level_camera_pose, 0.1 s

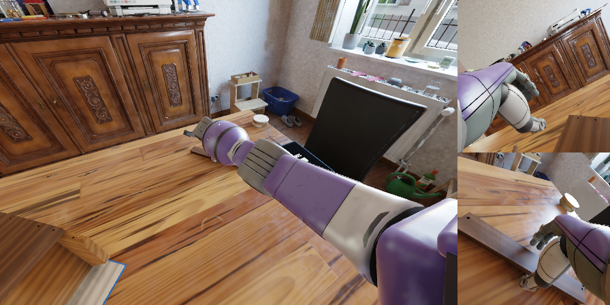R -45 528 593, 0 100 0, 40 0 92, 61, tips 15 9 124, 24 84 126, 6 85 125, -10 41 66. L -527 254 137, -14 85 51, 42 52 -74, 43, tips 15 -18 124, 23 -76 126, 7 -76 125, -10 -40 66. Base. Head -29 41. Camera 556, 0 66 75, 100 0 0
R489632398500600500540500592061t500500500i500500500m500500500r500500500 L368563284486585551542552426043t500500500i500500500m500500500r500500500 B500500500 E500500

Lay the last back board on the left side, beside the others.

R489634398500600500540500592061 L368563284486585551542552426044m500499500r500500499
